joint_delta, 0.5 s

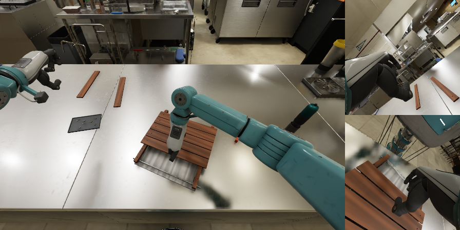R joints 64 8 -66 74 78 -97 -100, 439 -18 75, 21 -2 -98, -91 37 -20, 30, tips 16 16 107, 16 78 108, 6 43 74. L joints 25 53 -2 116 30 -50 29, 589 380 316, 64 -1 -77, -77 1 -64, 30, tips 16 -16 107, 16 -78 108, 6 -44 74. Torso joints 298. Base. Head 0 48. Camera 150 0 591, 67 0 -74, 0 -100 0

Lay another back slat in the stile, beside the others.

R500505507505504498503499t500500500i500500500m500500500 L500502496496503507493500t500500500i500500500m500500500 B500500500
